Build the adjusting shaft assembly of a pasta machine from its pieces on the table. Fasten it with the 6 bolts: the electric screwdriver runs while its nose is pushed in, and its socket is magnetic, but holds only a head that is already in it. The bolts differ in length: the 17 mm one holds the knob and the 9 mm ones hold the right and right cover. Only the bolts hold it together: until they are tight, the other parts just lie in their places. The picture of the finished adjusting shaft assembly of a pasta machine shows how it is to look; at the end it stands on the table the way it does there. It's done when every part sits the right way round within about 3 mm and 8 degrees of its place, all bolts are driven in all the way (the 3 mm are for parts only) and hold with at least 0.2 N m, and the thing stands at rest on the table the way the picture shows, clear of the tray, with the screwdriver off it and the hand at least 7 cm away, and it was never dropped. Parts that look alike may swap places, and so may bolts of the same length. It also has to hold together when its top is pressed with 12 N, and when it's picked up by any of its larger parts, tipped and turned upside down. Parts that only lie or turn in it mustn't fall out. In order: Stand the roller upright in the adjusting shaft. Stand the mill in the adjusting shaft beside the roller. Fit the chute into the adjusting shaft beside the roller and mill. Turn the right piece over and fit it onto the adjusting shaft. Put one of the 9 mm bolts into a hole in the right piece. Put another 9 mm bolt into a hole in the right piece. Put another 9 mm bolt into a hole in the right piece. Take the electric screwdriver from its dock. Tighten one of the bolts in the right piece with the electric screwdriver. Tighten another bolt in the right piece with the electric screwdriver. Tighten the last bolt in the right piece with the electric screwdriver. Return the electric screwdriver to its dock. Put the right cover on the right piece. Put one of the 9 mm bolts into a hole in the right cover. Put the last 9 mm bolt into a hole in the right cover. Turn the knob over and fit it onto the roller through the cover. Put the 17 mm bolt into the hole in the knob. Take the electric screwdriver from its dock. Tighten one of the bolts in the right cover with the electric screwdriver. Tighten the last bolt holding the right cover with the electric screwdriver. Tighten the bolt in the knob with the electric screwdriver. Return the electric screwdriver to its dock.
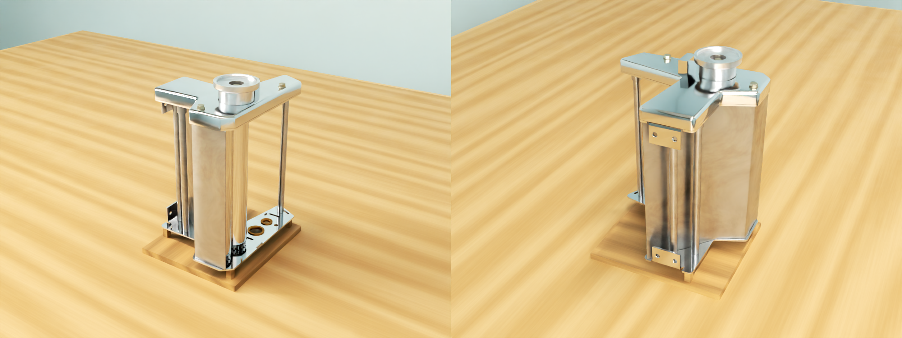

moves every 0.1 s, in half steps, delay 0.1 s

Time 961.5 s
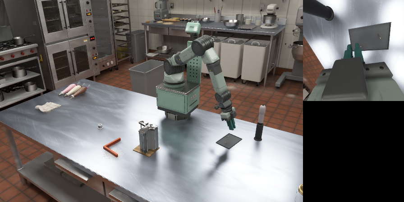C525 R620719601531595491432516429011e570590623

R499506502494464506500
R499506502494466506500
R501506503494466506500
R501506503494464506500
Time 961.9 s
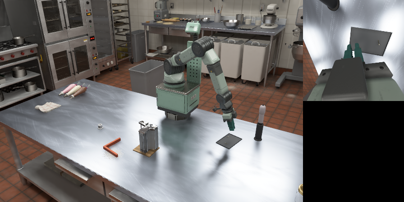C525 R619720602529596495453510412011e570591622

R499506502496464507500
R499508502495464509500
R499508502496464507500
R499508502496464507500
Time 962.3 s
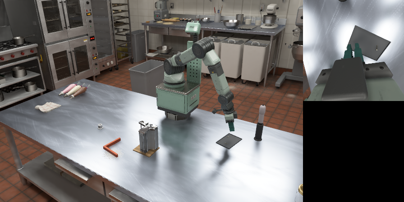C525 R619722602524597499478504402011e571593622

R499510502496464507500
R501510503496464507500
R499510502498464508500
R499510502499468506500
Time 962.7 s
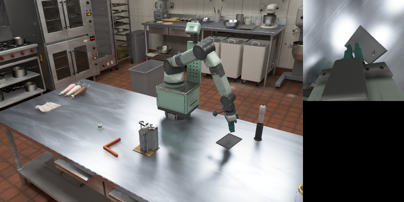C525 R619724603519598502506501400011e572595620

R498508499497472505500
R497506501498480503500
R499504502499488502500
R500502500499494502500
